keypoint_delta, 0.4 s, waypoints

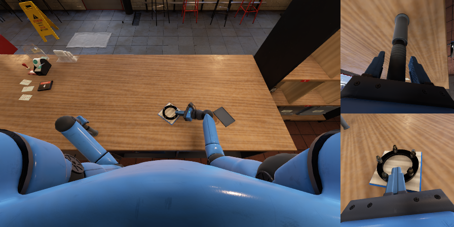R 52 803 431, -83 45 33, 36 0 93, 0. L -547 701 292, -36 87 34, -68 0 -73, 58. Base. Head 0 62. Camera 846, 0 88 47, 100 0 0

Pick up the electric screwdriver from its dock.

L501502501520499525475500476 B500500500 E500500
